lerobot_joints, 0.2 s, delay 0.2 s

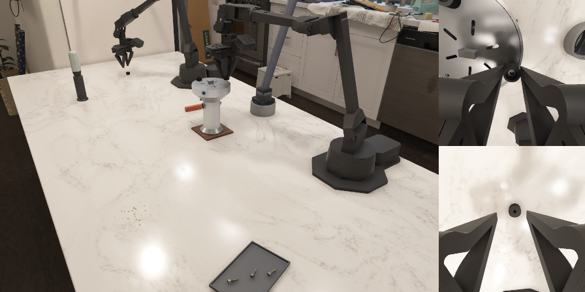R joints -51 11 110 0 59 2, 294 -763 52, 1 0 -100, -80 -60 0, 36. L joints 71 18 69 0 93 -13, 208 47 204, 0 1 -100, -99 -10 0, 19. Camera 831 974 565, -47 -73 -49, -84 54 0
{"right_j1.pos": -51.4, "right_j2.pos": 11.2, "right_j3.pos": 109.9, "right_j4.pos": 0.2, "right_j5.pos": 58.7, "right_j6.pos": 1.8, "right_grip.pos": 54, "left_j1.pos": 70.9, "left_j2.pos": 18.4, "left_j3.pos": 69.0, "left_j4.pos": -0.4, "left_j5.pos": 93.4, "left_j6.pos": -13.5, "left_grip.pos": 29}

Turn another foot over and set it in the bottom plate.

{"right_j1.pos": -51.5, "right_j2.pos": 11.2, "right_j3.pos": 109.8, "right_j4.pos": 0.2, "right_j5.pos": 58.7, "right_j6.pos": 1.8, "right_grip.pos": 55, "left_j1.pos": 70.9, "left_j2.pos": 18.5, "left_j3.pos": 69.7, "left_j4.pos": -0.4, "left_j5.pos": 92.7, "left_j6.pos": -13.5, "left_grip.pos": 23}
